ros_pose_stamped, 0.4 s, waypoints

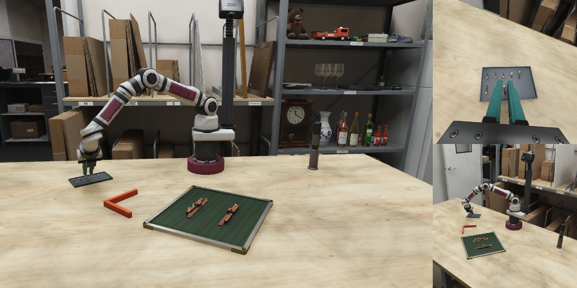R 121 -480 806, -60 -28 -75, -42 91 0, 11. Camera 1264 -126 1212, -96 13 -25, 13 99 2
pose: {position: {x: 0.1215, y: -0.4800, z: 0.8059}, orientation: {x: 0.203, y: -0.913, z: 0.075, w: 0.347}}
gripper: {position: 0.0108}

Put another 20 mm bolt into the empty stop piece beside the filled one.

pose: {position: {x: 0.1145, y: -0.4857, z: 0.7947}, orientation: {x: 0.205, y: -0.901, z: 0.084, w: 0.372}}
